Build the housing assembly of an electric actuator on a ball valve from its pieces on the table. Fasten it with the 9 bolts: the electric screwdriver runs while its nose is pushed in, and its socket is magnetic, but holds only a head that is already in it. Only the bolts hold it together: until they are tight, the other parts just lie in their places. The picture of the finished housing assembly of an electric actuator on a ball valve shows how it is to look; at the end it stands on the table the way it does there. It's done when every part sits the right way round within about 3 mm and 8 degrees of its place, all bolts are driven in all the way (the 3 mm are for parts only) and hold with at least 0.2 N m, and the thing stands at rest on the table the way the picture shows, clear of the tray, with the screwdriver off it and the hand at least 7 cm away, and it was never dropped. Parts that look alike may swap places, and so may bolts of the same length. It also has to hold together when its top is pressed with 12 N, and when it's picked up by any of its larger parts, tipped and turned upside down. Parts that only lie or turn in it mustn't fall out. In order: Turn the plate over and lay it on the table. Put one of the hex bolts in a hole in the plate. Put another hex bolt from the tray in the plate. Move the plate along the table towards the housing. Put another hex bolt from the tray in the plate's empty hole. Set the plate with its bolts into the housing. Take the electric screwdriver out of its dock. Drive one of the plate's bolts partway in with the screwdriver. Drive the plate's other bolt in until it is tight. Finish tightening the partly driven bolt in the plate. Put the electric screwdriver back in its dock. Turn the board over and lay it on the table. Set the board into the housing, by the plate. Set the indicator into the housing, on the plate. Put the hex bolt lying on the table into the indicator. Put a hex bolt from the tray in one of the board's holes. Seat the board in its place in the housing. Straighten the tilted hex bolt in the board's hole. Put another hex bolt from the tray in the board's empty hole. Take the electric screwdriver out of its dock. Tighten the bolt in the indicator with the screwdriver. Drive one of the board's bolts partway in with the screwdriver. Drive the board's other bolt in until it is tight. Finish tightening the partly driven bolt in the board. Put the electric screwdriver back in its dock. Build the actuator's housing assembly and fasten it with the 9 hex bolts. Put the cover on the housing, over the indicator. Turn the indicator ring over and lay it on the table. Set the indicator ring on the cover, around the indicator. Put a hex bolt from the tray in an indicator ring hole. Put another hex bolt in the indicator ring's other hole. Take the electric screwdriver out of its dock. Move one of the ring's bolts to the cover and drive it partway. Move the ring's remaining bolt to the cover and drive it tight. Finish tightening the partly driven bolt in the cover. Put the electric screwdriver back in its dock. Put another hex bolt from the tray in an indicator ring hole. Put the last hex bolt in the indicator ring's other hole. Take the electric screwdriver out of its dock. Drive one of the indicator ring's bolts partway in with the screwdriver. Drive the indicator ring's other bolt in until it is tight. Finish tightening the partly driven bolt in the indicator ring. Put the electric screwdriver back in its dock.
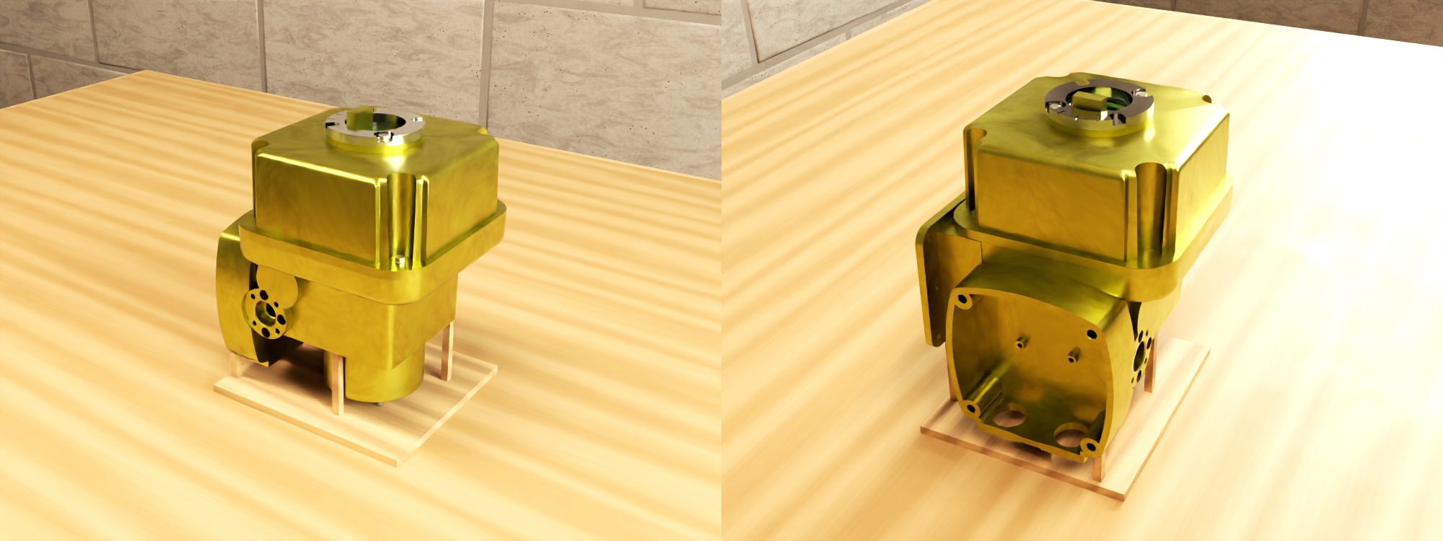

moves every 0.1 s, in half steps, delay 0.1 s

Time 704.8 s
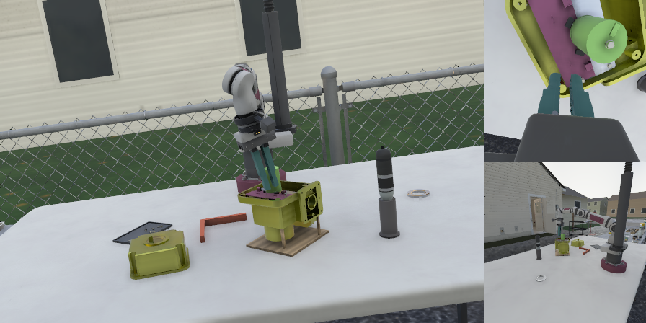C513 R504586536517598507591481537010

R401492517489470507500
R399496524489470507500
R400504528492470508500
R401510532494470510500
R399516534496472509500
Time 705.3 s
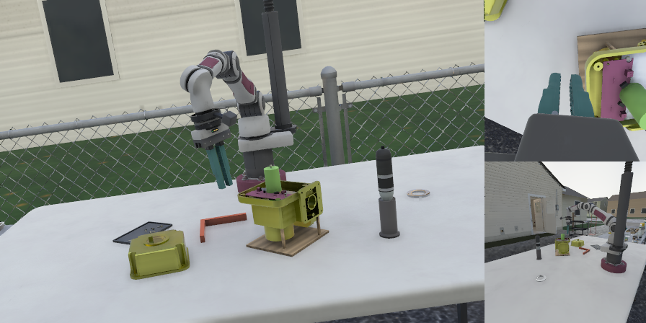C513 R477584541511599501577491563010

R400522536496472509500
R405524539496472509500
R407528543498472509500
R410532546498474509500
R411538548498474511500
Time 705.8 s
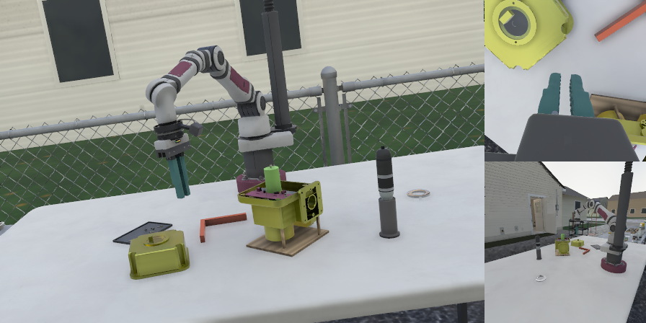C513 R447591552504600498555499583010

R418542551500474510500
R424542551502474510500
R428544552502474510500
R431548554504474509500
R433552557504474509500
